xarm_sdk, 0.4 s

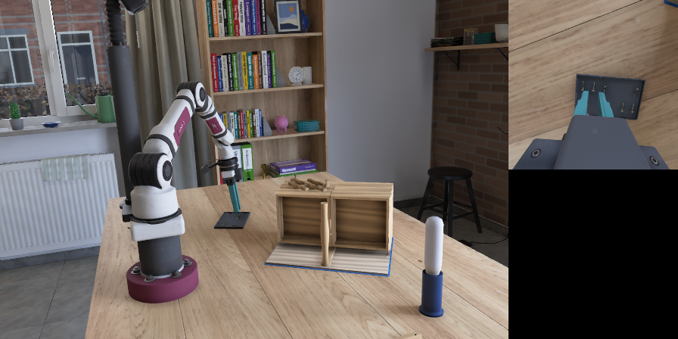R 280 408 36, 11 -5 -99, -42 -91 0, 18. Camera -18 -1036 523, 24 94 -23, 96 -26 -6
arm.set_servo_cartesian([280.1, 407.9, 36.4, 179.9, -7.2, -24.5])
arm.set_gripper_position(192)

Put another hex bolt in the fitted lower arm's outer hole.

arm.set_servo_cartesian([280.4, 407.3, 32.0, 180.1, -7.2, -24.6])
arm.set_gripper_position(107)
